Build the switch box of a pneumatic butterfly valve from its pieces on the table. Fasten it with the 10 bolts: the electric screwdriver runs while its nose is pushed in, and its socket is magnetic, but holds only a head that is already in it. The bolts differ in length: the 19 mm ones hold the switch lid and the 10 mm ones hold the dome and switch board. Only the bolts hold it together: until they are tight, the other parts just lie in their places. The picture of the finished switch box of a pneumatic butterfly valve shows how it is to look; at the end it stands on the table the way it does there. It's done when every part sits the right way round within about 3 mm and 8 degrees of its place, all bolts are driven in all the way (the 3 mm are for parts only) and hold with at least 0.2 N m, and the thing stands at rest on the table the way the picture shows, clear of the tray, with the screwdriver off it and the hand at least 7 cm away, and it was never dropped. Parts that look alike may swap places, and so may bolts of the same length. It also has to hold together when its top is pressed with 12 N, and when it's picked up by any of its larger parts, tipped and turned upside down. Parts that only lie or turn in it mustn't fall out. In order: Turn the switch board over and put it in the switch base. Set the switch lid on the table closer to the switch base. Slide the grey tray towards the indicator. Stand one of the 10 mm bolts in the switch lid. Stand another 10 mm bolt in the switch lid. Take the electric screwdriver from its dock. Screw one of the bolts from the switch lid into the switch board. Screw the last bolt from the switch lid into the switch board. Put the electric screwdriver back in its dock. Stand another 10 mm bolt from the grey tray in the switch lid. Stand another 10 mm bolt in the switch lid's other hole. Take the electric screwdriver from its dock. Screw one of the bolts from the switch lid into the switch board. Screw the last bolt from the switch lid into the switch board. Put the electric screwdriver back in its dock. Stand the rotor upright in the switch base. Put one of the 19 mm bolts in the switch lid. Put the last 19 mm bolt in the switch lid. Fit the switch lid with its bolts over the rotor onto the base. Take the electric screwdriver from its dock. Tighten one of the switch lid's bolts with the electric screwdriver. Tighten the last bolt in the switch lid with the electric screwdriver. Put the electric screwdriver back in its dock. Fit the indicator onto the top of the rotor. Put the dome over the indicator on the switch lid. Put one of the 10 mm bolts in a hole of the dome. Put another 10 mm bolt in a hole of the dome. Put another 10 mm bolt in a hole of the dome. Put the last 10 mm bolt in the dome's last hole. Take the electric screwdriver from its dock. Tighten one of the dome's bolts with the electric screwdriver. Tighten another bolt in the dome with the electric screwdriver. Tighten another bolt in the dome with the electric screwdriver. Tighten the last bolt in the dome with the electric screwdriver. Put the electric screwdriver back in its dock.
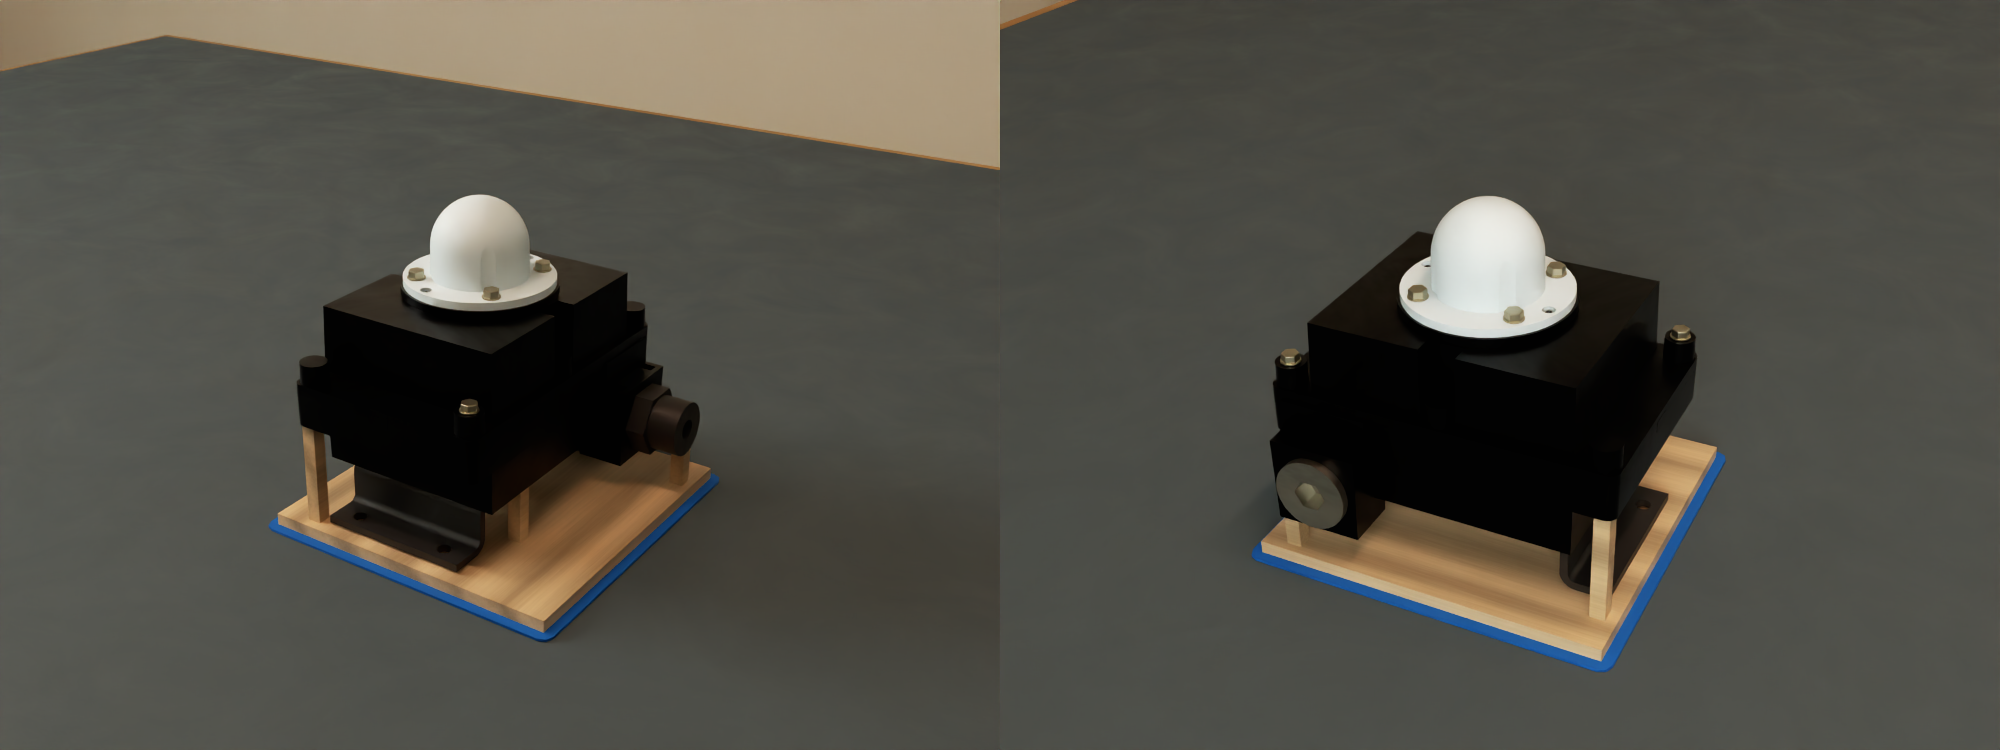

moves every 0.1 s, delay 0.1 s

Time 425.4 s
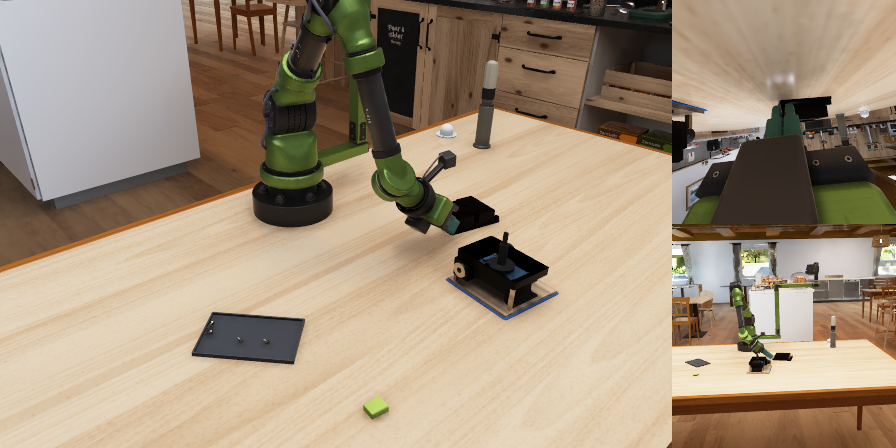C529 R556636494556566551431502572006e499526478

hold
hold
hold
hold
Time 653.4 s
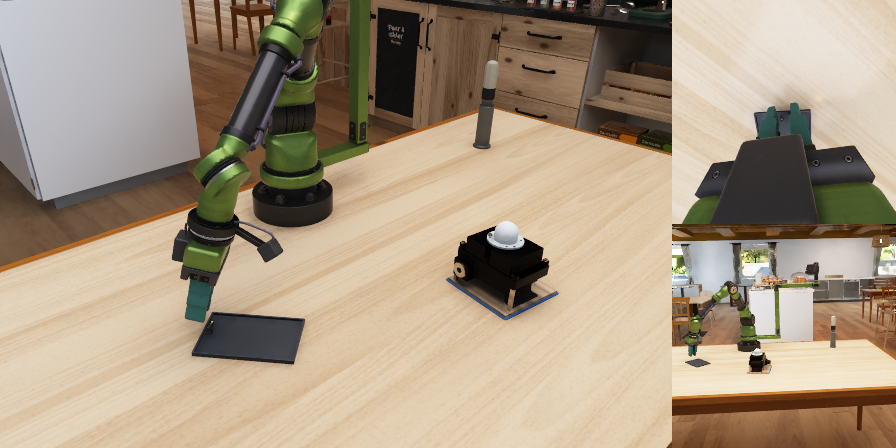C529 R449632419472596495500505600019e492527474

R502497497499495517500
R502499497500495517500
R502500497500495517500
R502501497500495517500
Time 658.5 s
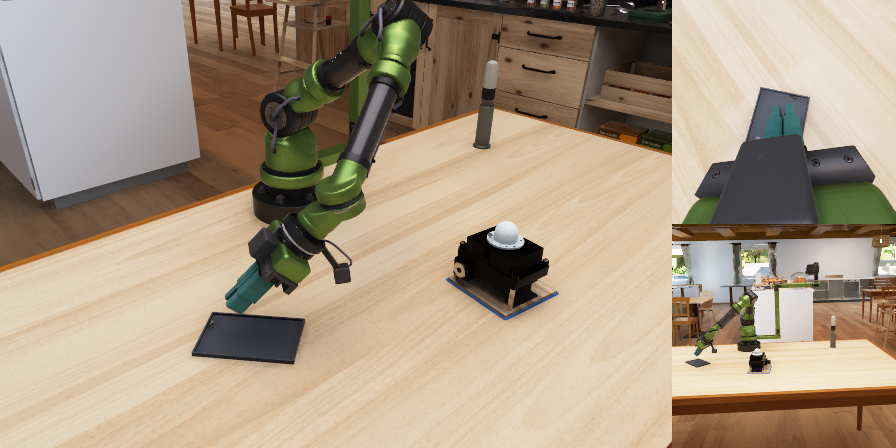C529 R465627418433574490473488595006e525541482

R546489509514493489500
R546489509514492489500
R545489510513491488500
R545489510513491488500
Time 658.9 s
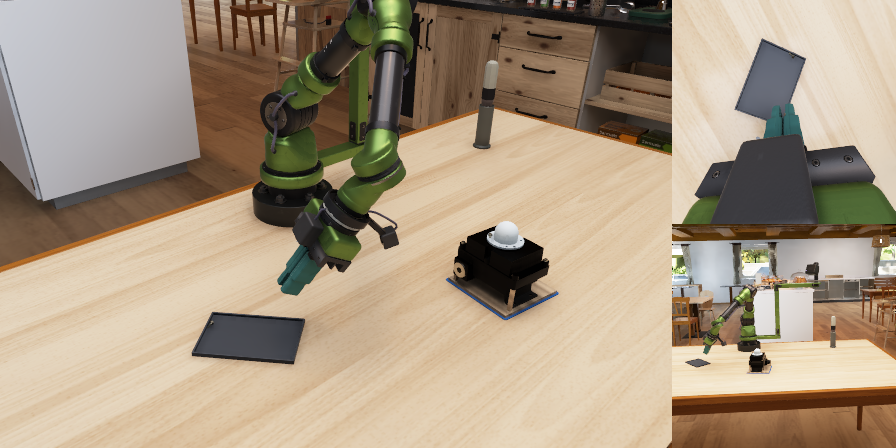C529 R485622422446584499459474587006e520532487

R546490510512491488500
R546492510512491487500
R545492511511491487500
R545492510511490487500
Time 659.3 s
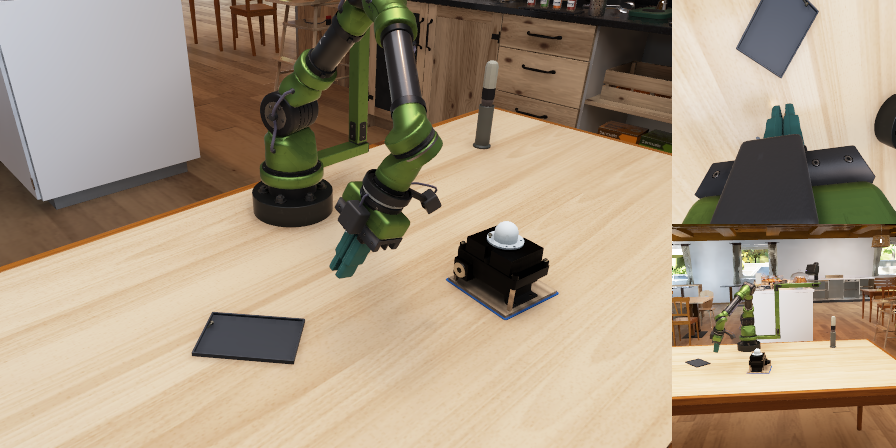C529 R505618427462592509442469575006e515528489

R546492509510490487500
R546492509509490486500
R546493509509490486500
R547494509509490486500
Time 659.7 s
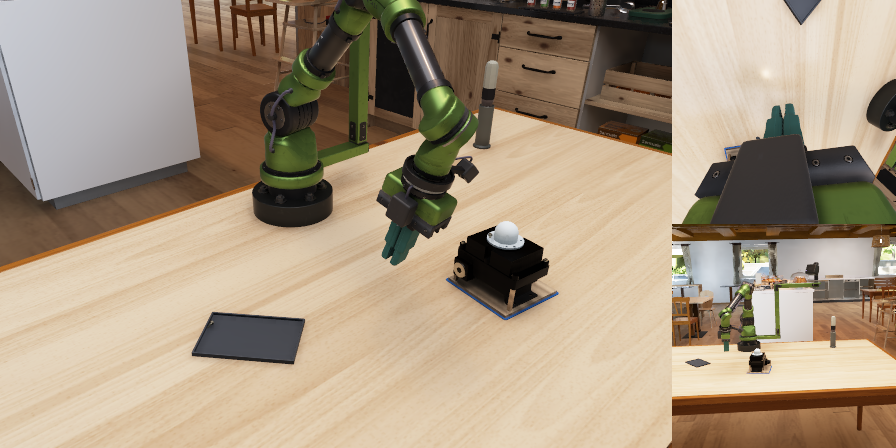C529 R524615431478596518426472561006e514527488

R547495510508490486500
R546495510508490485500
R546495509507490484500
R544495508506491485500
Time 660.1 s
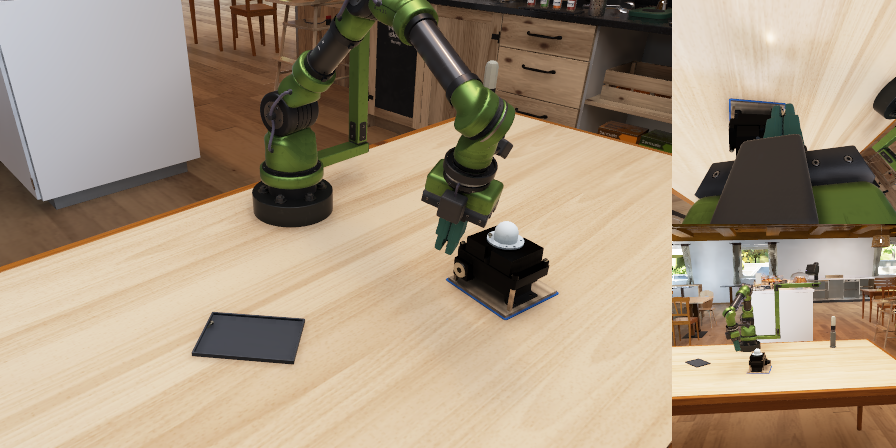C529 R545612436495596528413482545006e515530485

R543496508506491485500
R538499507505492486500
R531501507503493489500
R521503505502495493500
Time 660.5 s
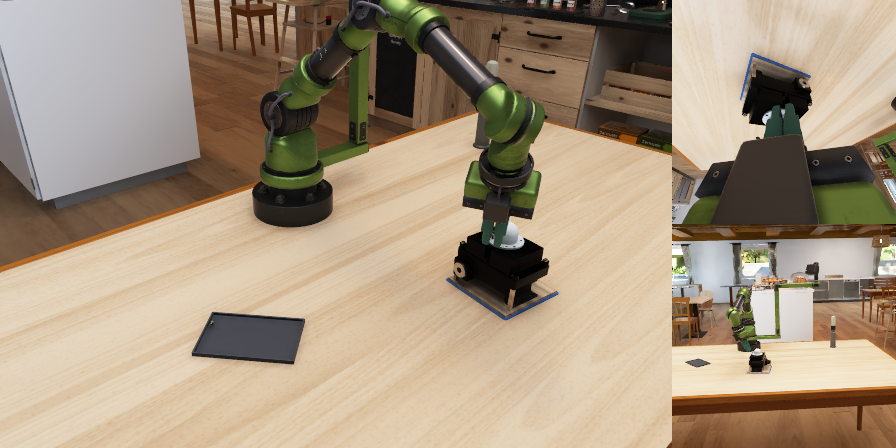C529 R562611439510593536406498533006e516533481

R511505502501498496500
R505504500
R502503501500500499500
hold
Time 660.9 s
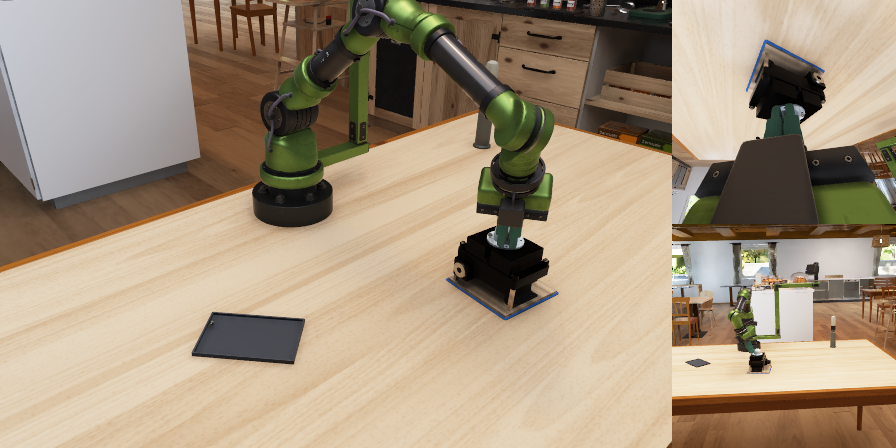C529 R567613440514592538405502530006e518535480

hold
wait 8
R500501500
R500502500
R500503500
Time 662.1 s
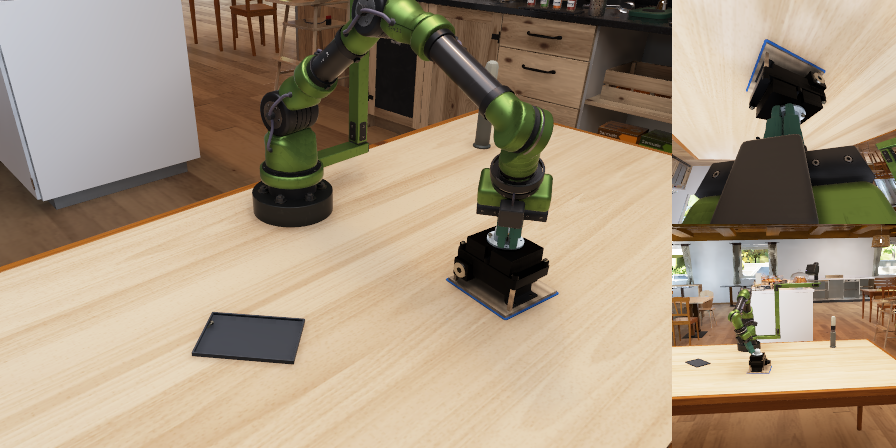C529 R567613440514592538404503530006e518535480

R500503500
R500503500
R500503501
R500503501
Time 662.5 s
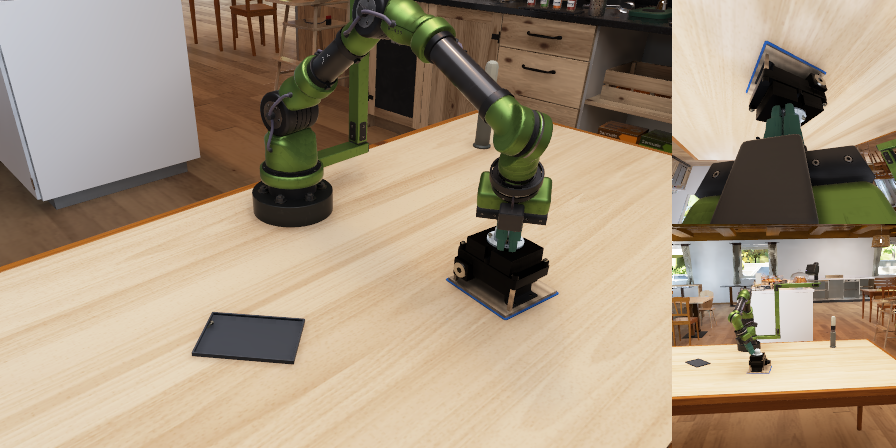C529 R567615440514592538404503530006e518536480

R500503500
R500503500
R500503500
hold
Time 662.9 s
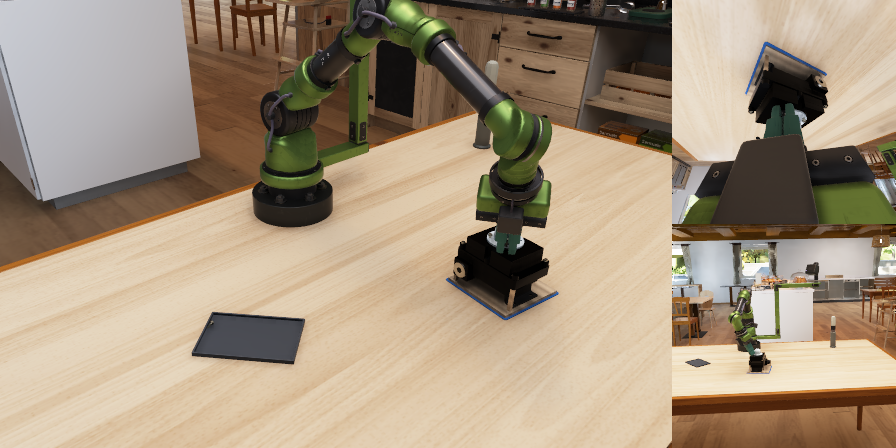C529 R567616441514591538405503530006e518536480

R500502500
hold
hold
hold
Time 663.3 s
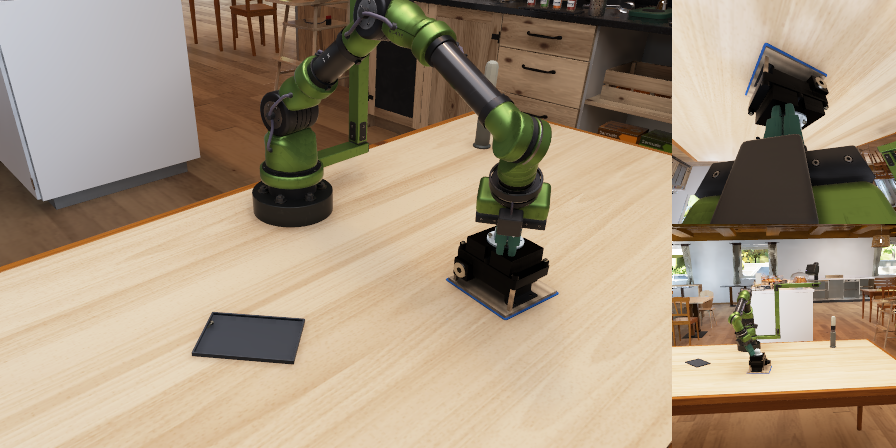C529 R567616441514592538404503530006e518536479

hold
hold
hold
R500500500500500500506
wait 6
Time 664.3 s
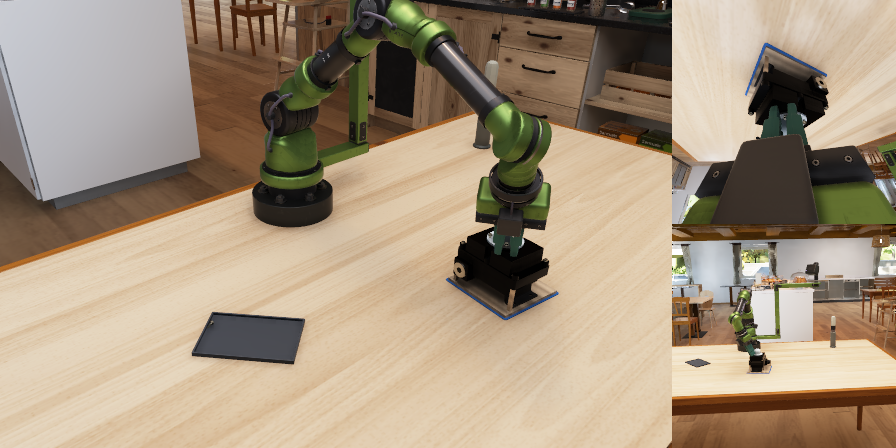C529 R567617441514592538404503530012e518536479

hold
hold
hold
hold
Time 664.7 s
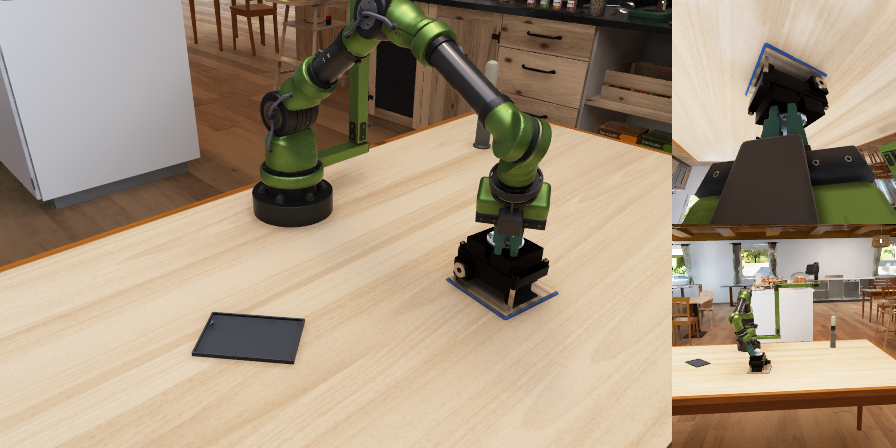C529 R567617441514592538404503530012e518536479

hold
hold
hold
hold
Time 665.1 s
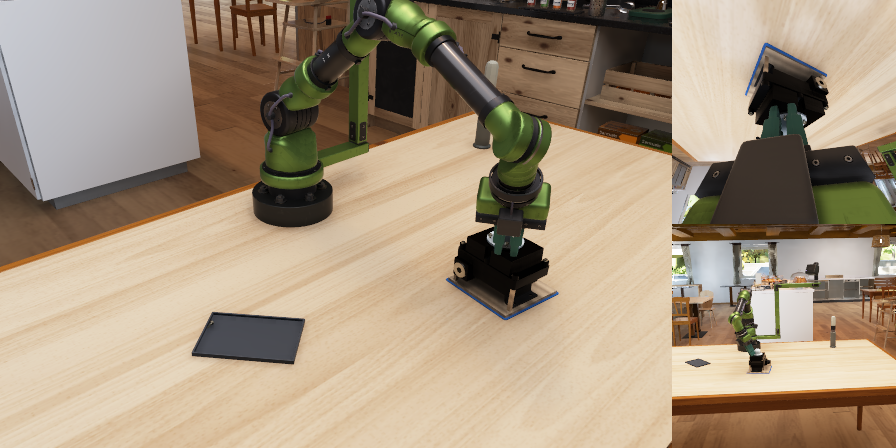C529 R567617441514592538404503530012e518536479

hold
hold
hold
hold
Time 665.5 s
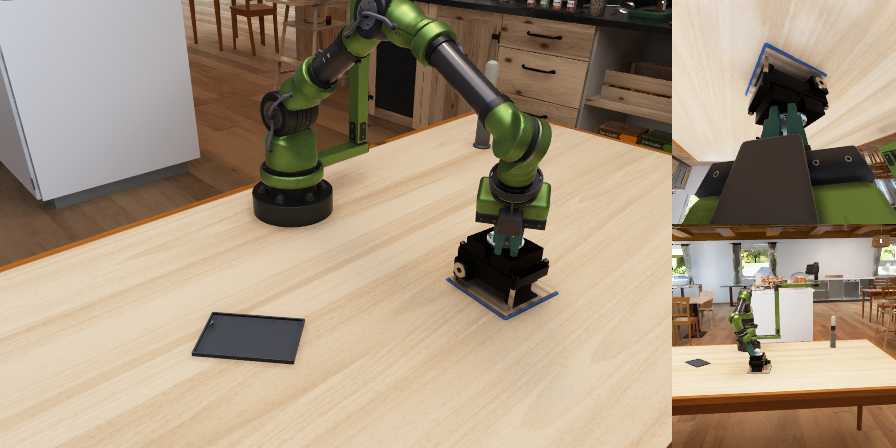C529 R567617441514592538404503530012e518536479

hold
hold
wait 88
R500498500
R499495500
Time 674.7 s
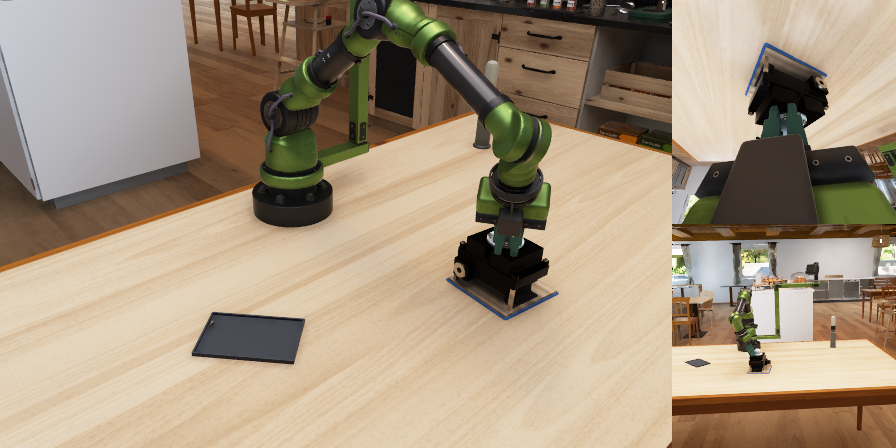C529 R567616441514591538404503530012e518536479

R497491499
R493488499499499500500
R484488498498496499500
R473491496497494498495
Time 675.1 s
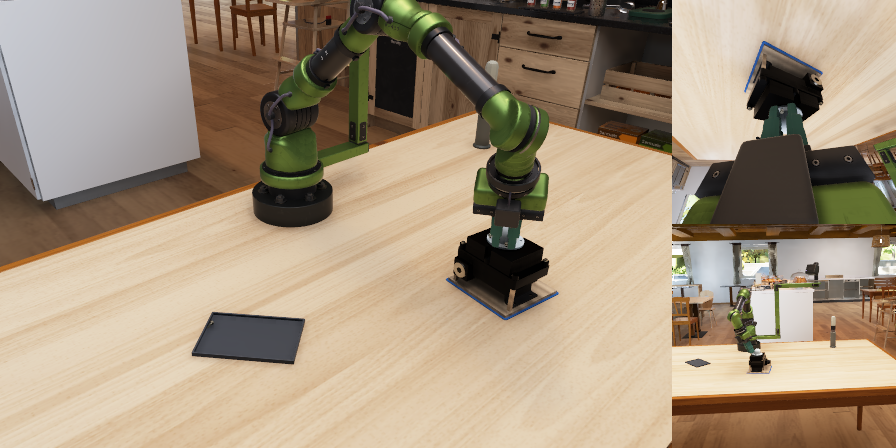C529 R564612440514592537404503528012e517535480

R461497494495491498500
R452503494494489498500
R447506494493488498500
R445508494493487499500
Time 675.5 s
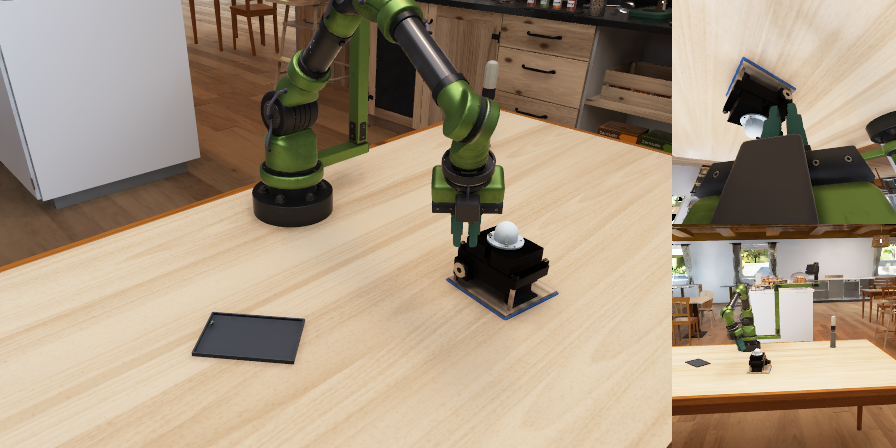C529 R547612438513594532401509514008e509528483

R444508494493487499497
R444509494494487499500
R444510494494488499500
R444511494493488500500
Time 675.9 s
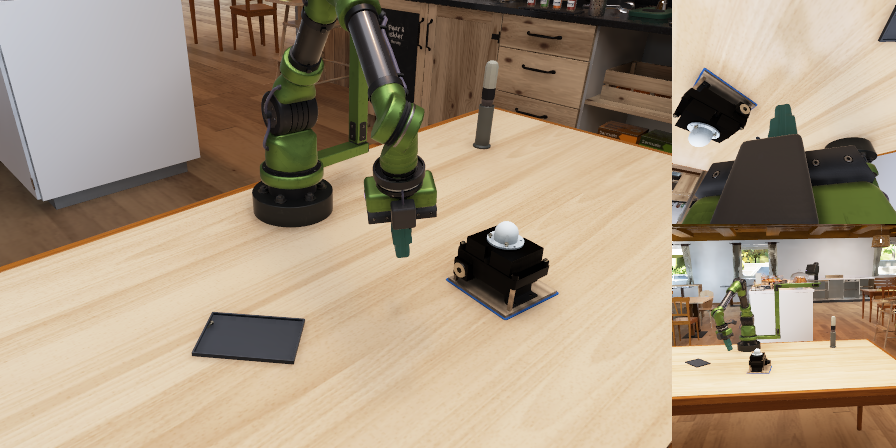C529 R523616435510596524401511494000e499522485

R446510493493487500500
R447510493494487500500
R447510493494487500500
R446511493494487501500
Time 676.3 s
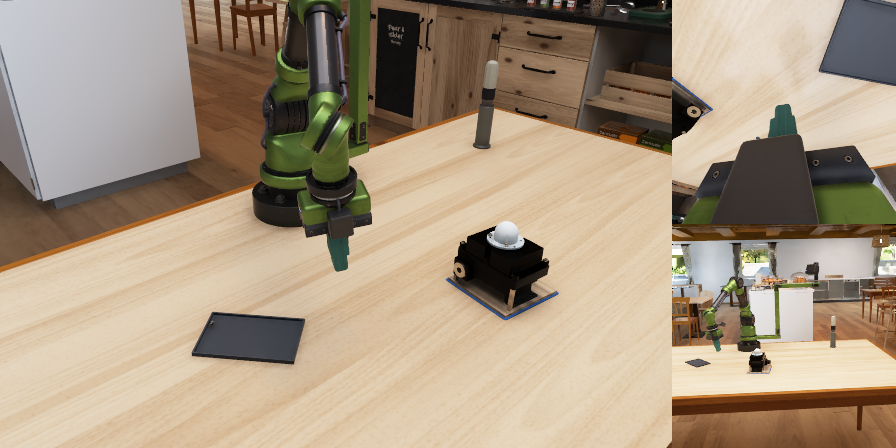C529 R499620432507598517404511474000e491519486

R446513493494487501500
R446515494494487501500
R447515494494487501500
R448515493495487501500
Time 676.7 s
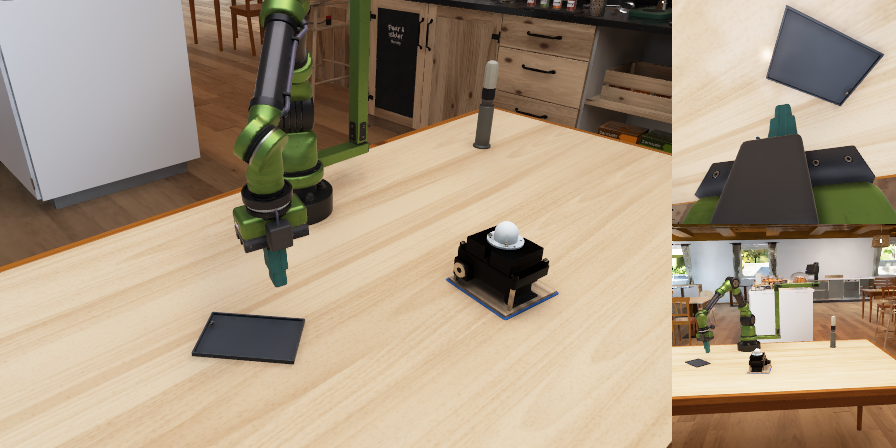C529 R476626429504600509411507455000e484519484

R450515493495488502500
R453515493495489502500
R463516494496491502500
R474515496497494501500
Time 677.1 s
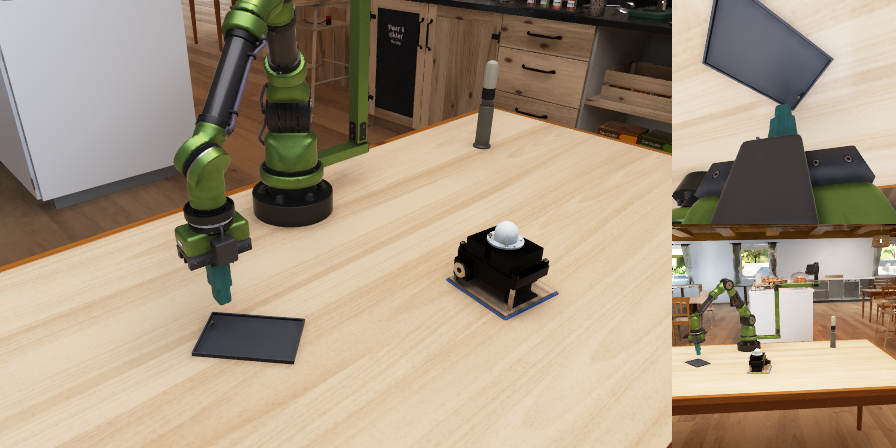C529 R455632426501600502420502440000e476522478

R487511498498497501500
R495507499
R499504499
R500502500500500500500
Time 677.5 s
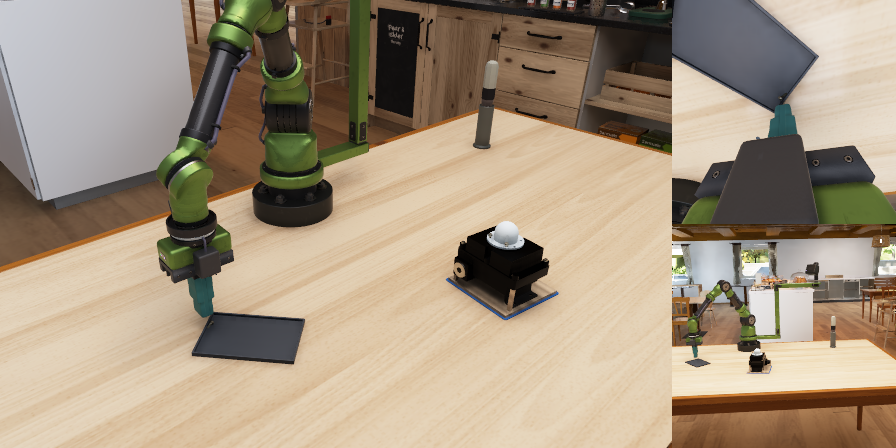C529 R450637425500600500423500437000e472524475

hold
hold
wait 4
R500502500
R500503500
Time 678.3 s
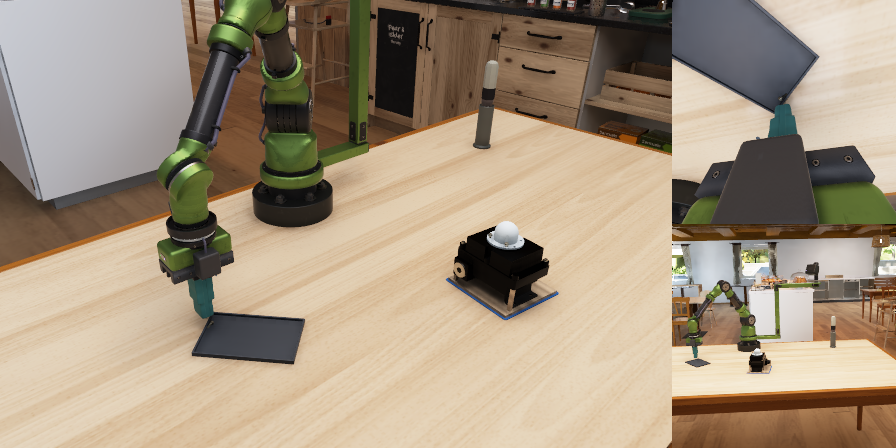C529 R450637425500600500423500437000e472524475

R501504500
R501504500
R500503500
R500502500
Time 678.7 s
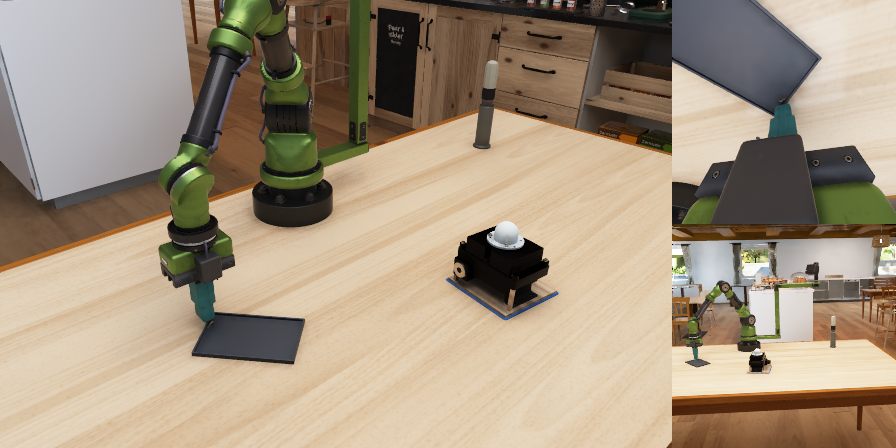C529 R450639425500600500423500437000e472525474

R500502500
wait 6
R500501501
R501500500
hold
R502500499
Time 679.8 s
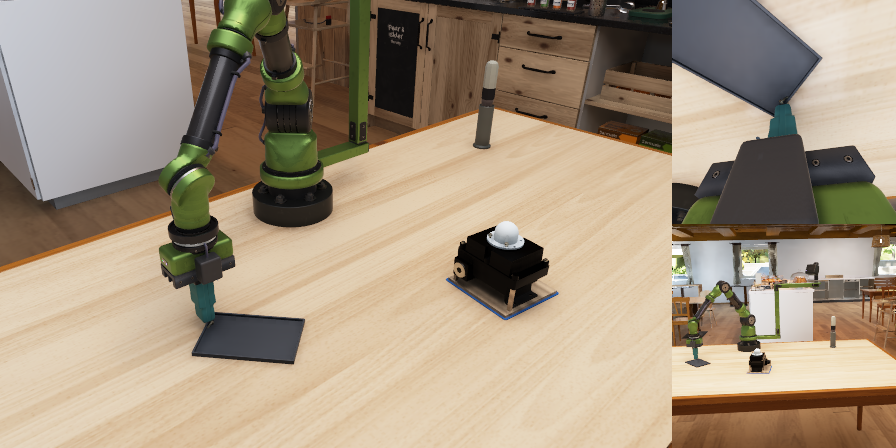C529 R450639425500600500423500437000e472525474

R503500497
R504500496
R504499495
R503499495
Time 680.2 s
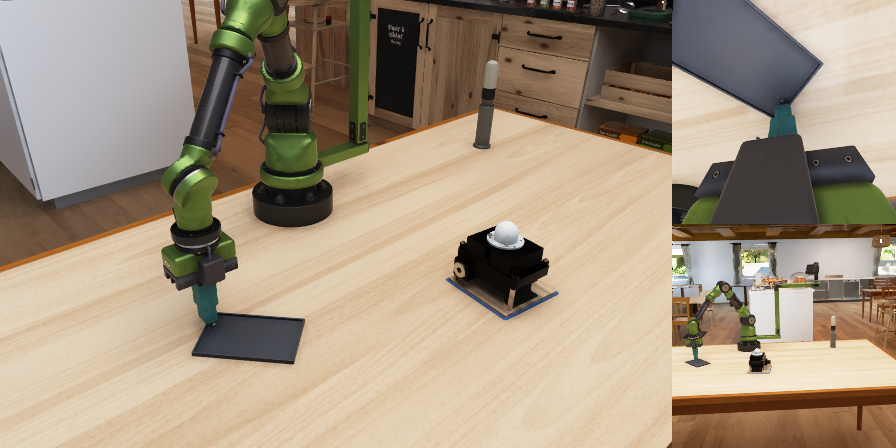C529 R452639424500600500423500437000e472525473

R503499495
R503500496
R503501497
R502501497
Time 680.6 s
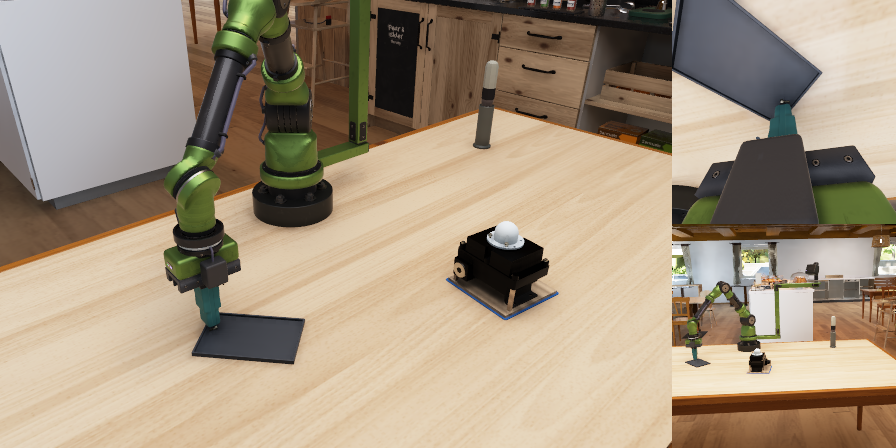C529 R453639422500600500423500437000e473526473

R501500498
hold
hold
hold
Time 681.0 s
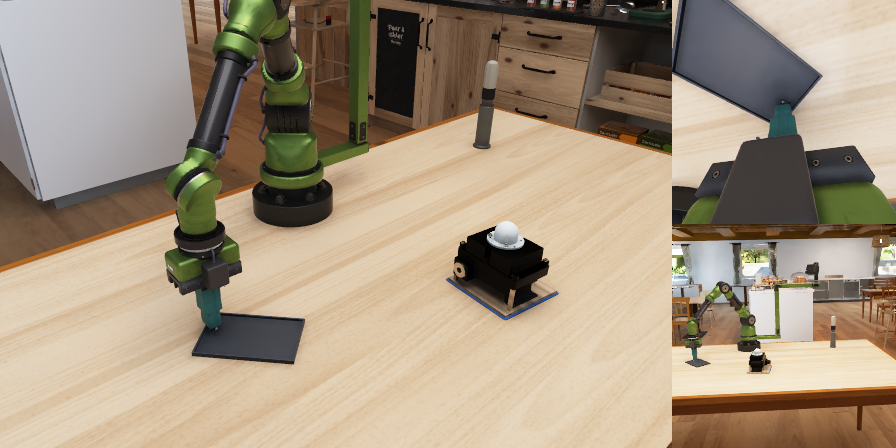C529 R454639421500600500423500437000e473526472

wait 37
R501497500
R501494500
R500491500500498501500
R499488499499496503500
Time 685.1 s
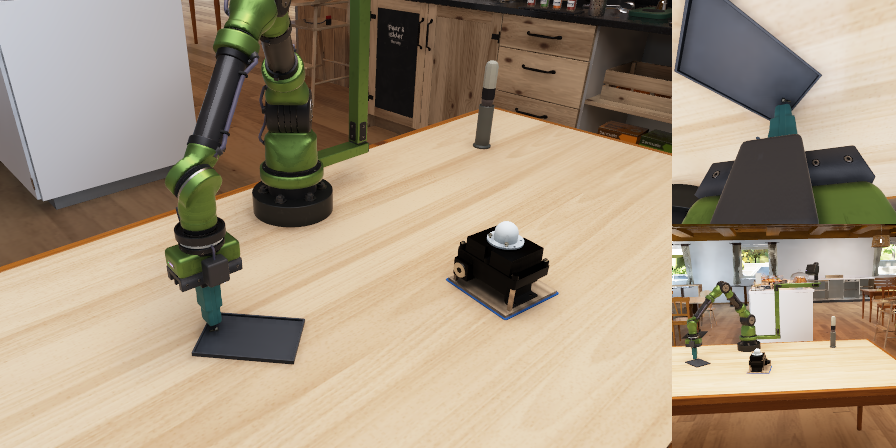C529 R454637421500600500423500436000e474526473

R499488498498493506500
R500490498498490508519
R500493498499487510500
R499495498499486512500
